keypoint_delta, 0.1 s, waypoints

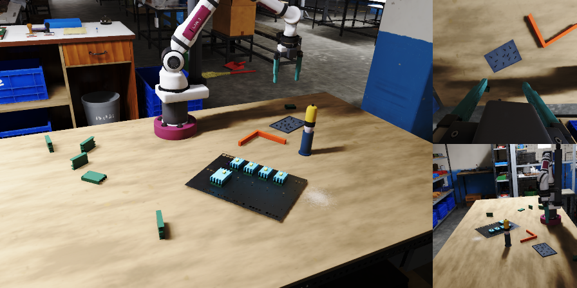R 291 423 1368, 5 99 10, -97 7 -21, 80. Camera 621, 1 47 88, 100 -2 0

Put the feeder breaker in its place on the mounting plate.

R529548576504498505501500519
